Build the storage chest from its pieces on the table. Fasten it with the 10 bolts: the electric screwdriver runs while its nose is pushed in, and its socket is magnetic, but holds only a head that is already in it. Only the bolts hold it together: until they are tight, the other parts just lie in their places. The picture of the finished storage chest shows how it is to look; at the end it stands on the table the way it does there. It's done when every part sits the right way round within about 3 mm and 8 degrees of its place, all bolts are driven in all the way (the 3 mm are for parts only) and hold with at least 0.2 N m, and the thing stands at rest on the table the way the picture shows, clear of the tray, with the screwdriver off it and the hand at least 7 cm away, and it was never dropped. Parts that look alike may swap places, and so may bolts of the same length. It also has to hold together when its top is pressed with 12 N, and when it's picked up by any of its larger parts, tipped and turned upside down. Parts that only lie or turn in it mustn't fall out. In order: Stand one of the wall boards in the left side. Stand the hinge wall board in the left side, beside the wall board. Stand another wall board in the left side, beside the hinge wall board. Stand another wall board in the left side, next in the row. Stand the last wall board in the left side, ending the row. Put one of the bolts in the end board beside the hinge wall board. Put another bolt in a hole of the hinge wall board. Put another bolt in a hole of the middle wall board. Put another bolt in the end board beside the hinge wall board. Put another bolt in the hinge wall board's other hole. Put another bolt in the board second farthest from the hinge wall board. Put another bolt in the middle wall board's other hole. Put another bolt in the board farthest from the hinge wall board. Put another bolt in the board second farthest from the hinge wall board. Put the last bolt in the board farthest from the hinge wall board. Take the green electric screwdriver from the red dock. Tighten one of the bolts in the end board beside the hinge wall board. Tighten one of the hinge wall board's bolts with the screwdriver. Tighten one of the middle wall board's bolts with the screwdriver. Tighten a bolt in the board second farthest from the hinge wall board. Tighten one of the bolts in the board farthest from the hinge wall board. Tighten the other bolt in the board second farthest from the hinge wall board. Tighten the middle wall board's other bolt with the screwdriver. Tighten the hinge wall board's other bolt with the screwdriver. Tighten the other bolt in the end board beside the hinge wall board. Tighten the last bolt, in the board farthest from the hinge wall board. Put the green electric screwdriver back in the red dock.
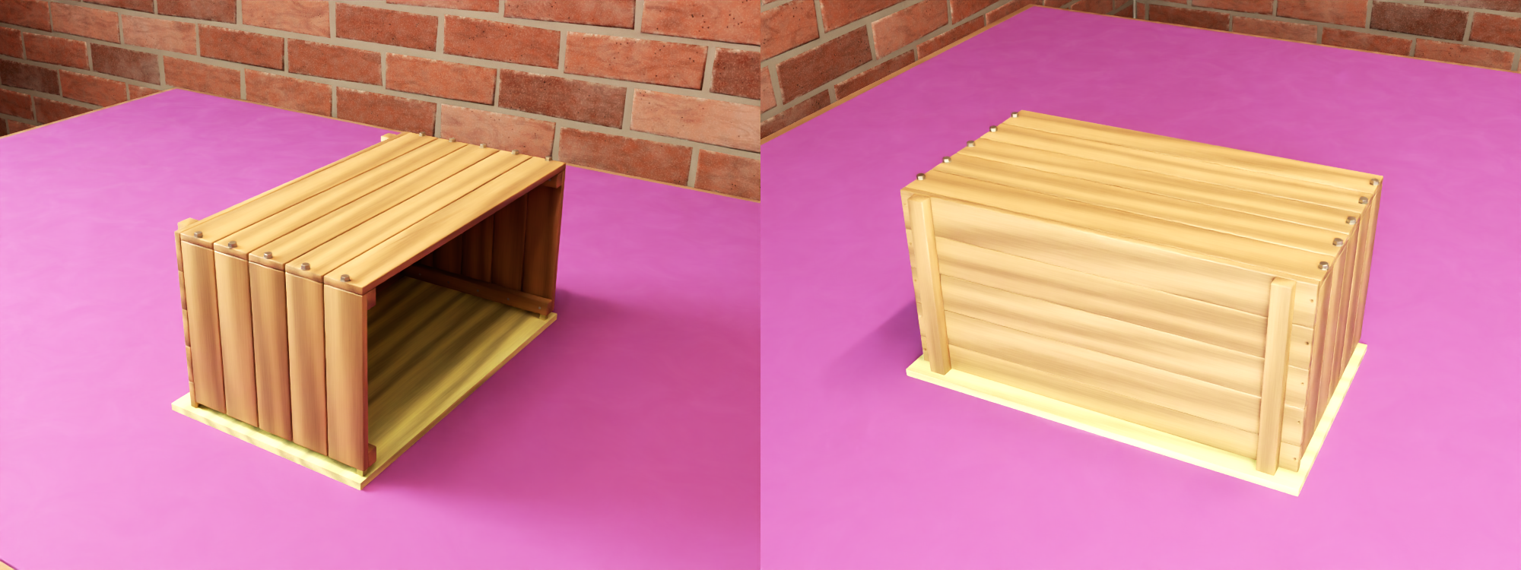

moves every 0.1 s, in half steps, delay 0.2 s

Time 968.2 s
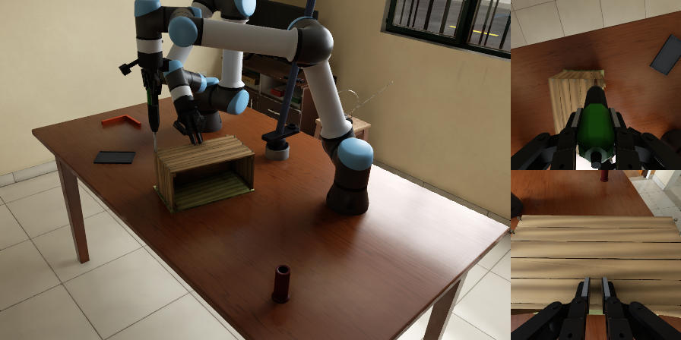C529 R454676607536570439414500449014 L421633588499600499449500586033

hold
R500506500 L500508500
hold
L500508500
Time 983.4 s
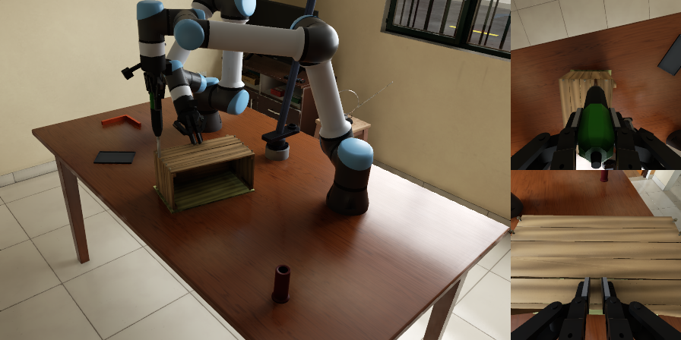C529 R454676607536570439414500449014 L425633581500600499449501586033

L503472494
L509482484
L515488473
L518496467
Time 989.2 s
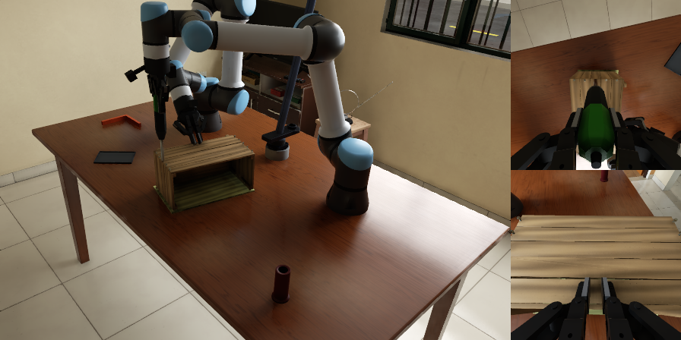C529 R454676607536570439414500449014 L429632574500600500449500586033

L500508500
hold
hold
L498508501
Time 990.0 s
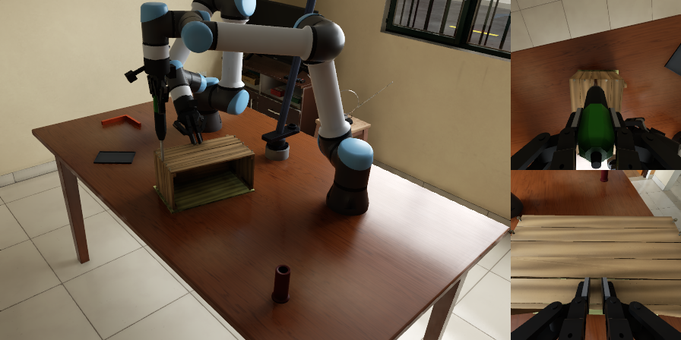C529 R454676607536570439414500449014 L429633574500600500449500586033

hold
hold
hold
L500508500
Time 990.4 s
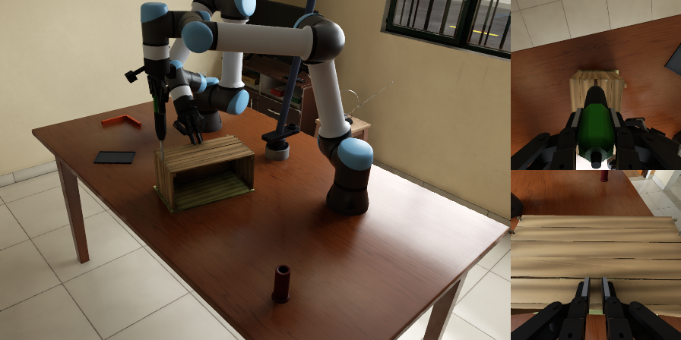C529 R454676607536570439414500449014 L429633574500600500449500586033

hold
hold
L498508501
hold
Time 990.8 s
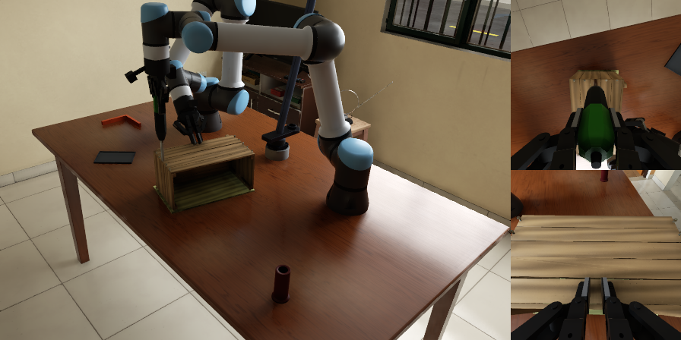C529 R454676607536570439414500449014 L429633574499600500449500586033

hold
hold
L500508500
hold
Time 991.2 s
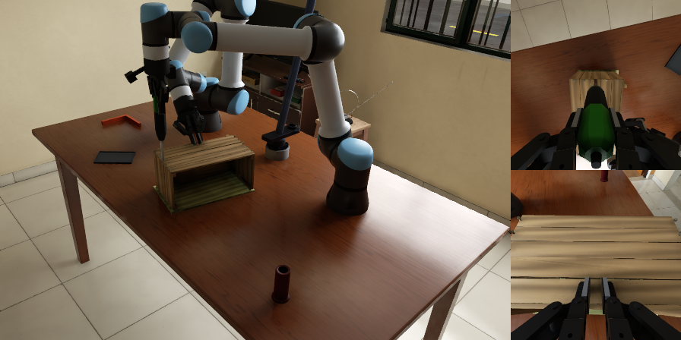C529 R454676607536570439414500449014 L429633574500600500449500586033

hold
hold
hold
hold
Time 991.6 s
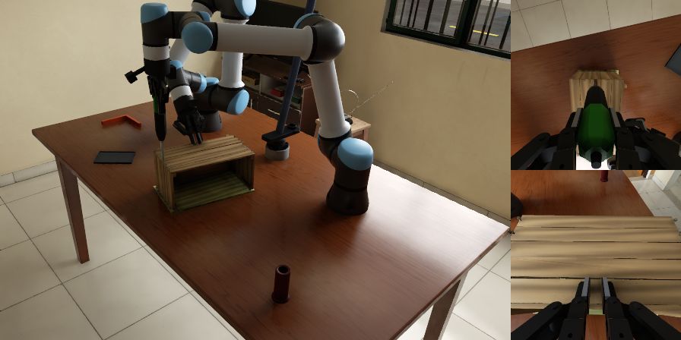C529 R454676607536570439414500449014 L429633574500600500449500586033

hold
hold
hold
L500508500
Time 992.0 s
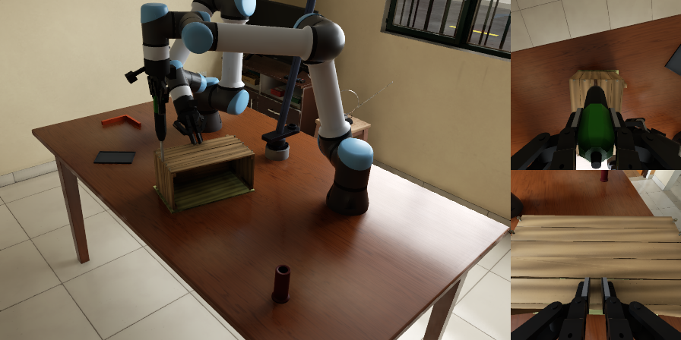C529 R454676607536570439414500449014 L429633574500600500449500586033

hold
hold
hold
L500508500
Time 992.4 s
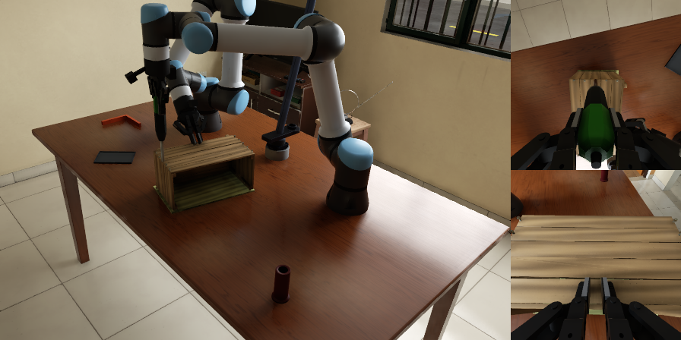C529 R454676607536570439414500449014 L429634574500600500449500586033

hold
hold
L498508501
hold
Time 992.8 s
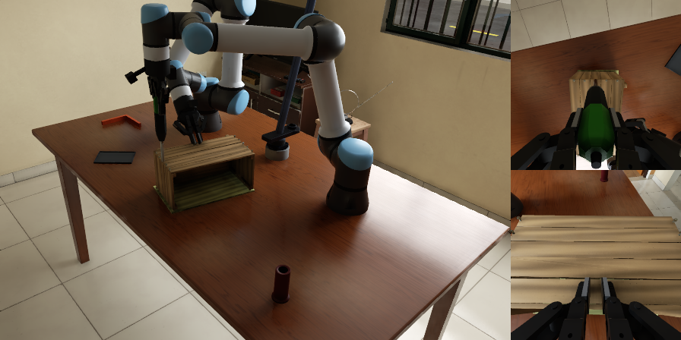C529 R454676607536570439414500449014 L429634574499600500449500586033

hold
hold
hold
hold
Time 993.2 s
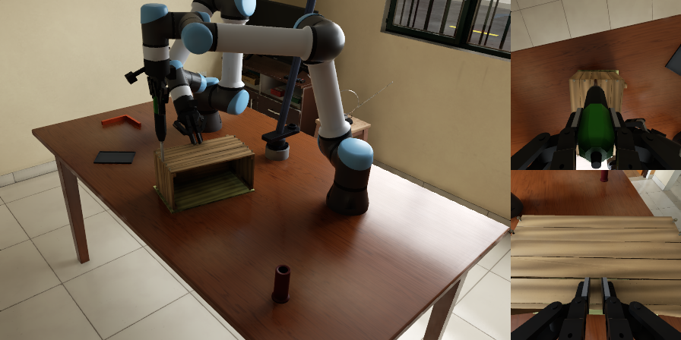C529 R454676607536570439414500449014 L429634574500600500449500586033

hold
L500506500
L500500500
L500492500
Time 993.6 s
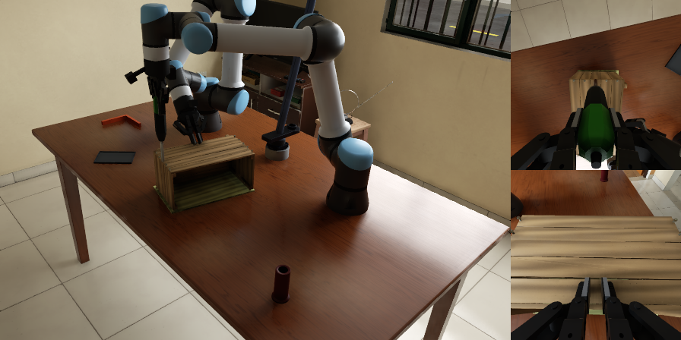C529 R454676607536570439414500449014 L429634574500600500449500586033

L500484500
L500474500
L502466495
L506472485
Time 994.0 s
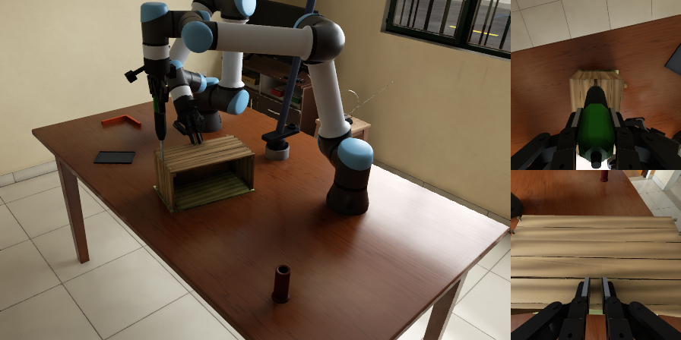C529 R454676607536570439414500449014 L429632574500600500449500586033

L516486471
L522500461
L517510473
L508512489
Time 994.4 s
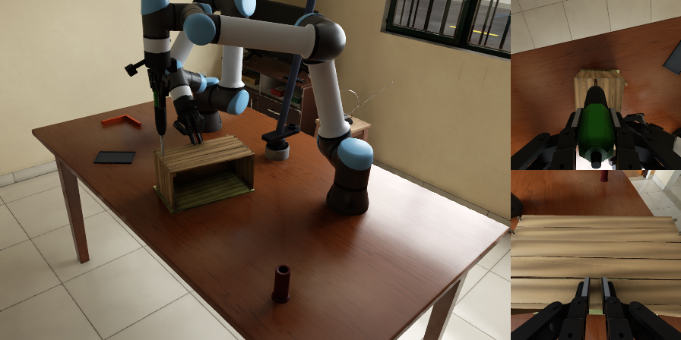C529 R454676607536570439414500449014 L432628569499600500449500586033

hold
L500500500
hold
hold
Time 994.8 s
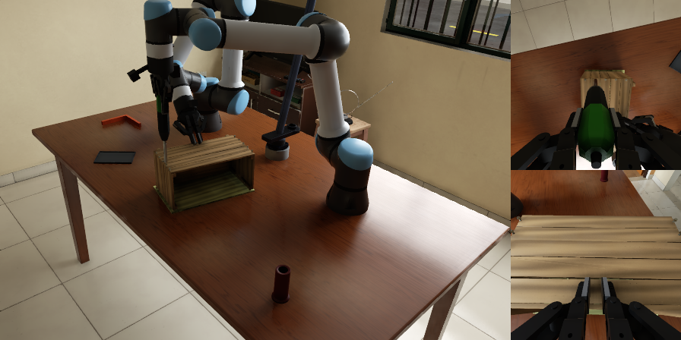C529 R454676607536570439414500449014 L433630566499600500449500586033

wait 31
L500498500
L500504500
L500508500
L500508500
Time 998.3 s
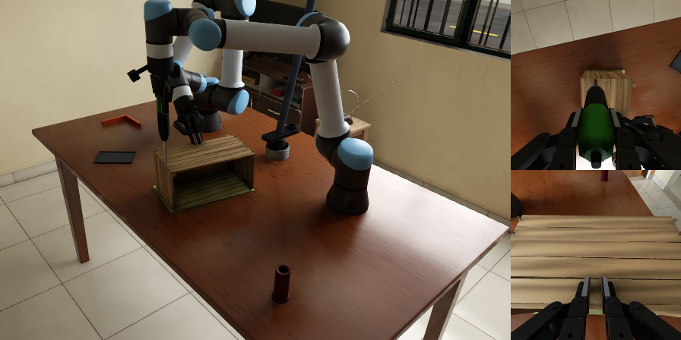C529 R454676607536570439414500449014 L433630566499600500449500586033

L500508500
L500510500
hold
hold
